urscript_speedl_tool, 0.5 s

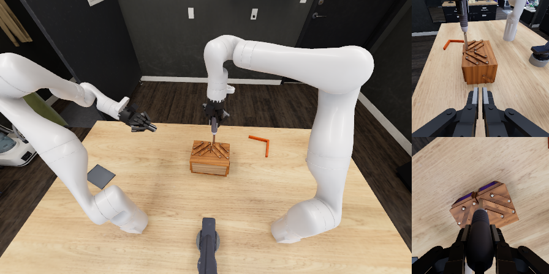R 40 512 514, -1 100 -1, 84 1 -55, 29. L -267 562 526, 86 47 -20, -23 0 -97, 5. Camera 1581, 0 77 64, 100 0 0

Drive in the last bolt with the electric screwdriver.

speedl(in_tool([0.001, 0.004, -0.039, 0.00, 0.00, 0.00]), a=5) # right
rq_move(197) # right
speedl(in_tool([0.000, 0.000, 0.000, 0.00, 0.00, 0.00]), a=5) # left
rq_move(233) # left
